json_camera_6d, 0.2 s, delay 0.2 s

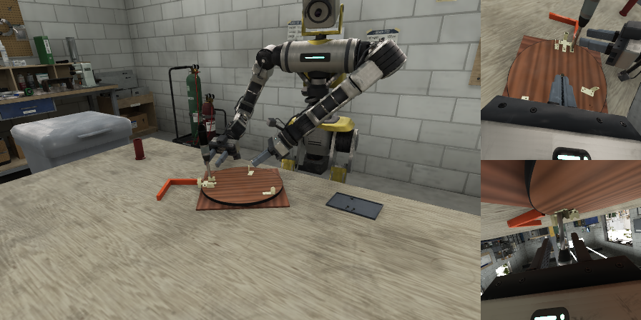R -105 9 1067, -43 65 -62, 88 15 -45, 40. L 54 8 993, -76 59 28, 5 -37 93, 2. Base. Camera 481, -4 -93 -37
{"right": {"position": [-0.105, 0.009, 1.067], "rotation": [0.205, 0.743, 0.638, 0.878, 0.148, -0.455], "gripper": 0.040}, "left": {"position": [0.054, 0.008, 0.993], "rotation": [-0.652, -0.718, -0.245, 0.054, -0.366, 0.929], "gripper": 0.002}, "base": [0.000, 0.000, 0.000]}

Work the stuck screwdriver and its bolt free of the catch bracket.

{"right": {"position": [-0.109, 0.023, 1.051], "rotation": [0.279, 0.767, 0.578, 0.712, 0.239, -0.660], "gripper": 0.040}, "left": {"position": [0.054, 0.008, 0.993], "rotation": [-0.652, -0.718, -0.245, 0.054, -0.366, 0.929], "gripper": 0.000}, "base": [0.000, 0.000, 0.000]}
